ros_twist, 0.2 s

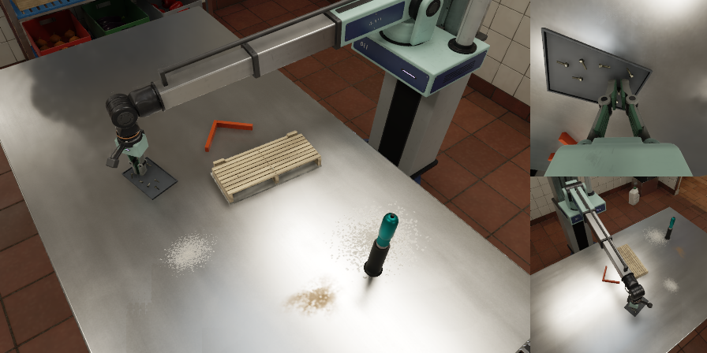R 999 -119 18, 0 -1 -100, 59 -81 1, 6. Base. Camera 1203 821 987, -38 -54 -75, -82 58 0

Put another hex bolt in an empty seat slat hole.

twist: {linear: {x: -0.021, y: 0.014, z: 0.095}, angular: {x: 0.00, y: 0.00, z: 0.04}}
gripper: {position: 0.000}
cmd_vel: {linear: {x: 0.000, y: 0.000}, angular: {z: 0.00}}
